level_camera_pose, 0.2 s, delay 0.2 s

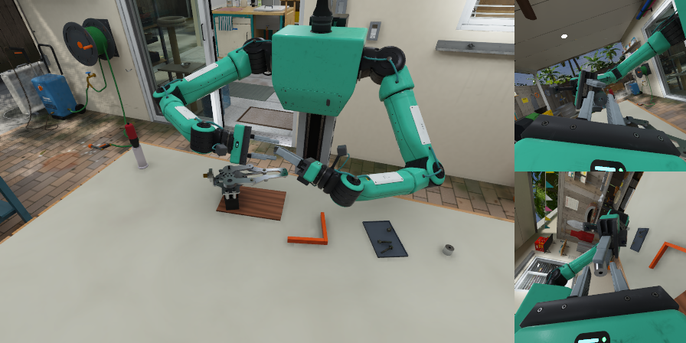R 36 436 673, 98 17 -6, -18 87 -46, 37. L 62 441 667, -81 -29 50, 31 50 80, 24. Base. Camera 1510, -2 61 79, 100 3 0
R509609418598517494482587454037 L515610417419471550531550580024 B500500500

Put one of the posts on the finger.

R498608421598520494479586454037 L515610417418471550532550580014
